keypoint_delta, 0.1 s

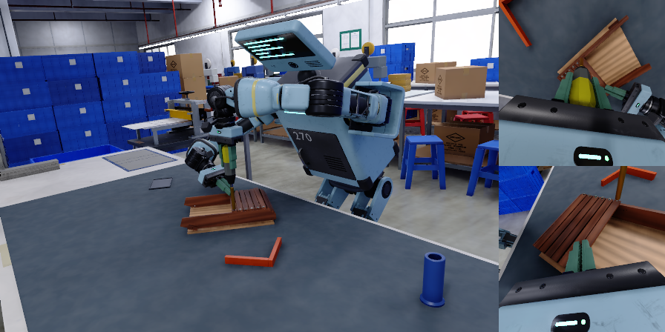R -104 441 1272, 63 50 -60, -69 0 -73, 4. L -88 296 1116, 0 100 0, -67 0 75, 33. Base. Camera 513, -2 27 96, 100 8 0

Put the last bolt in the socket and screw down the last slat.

R500502500503502503497502497 L500504500521500476479500524
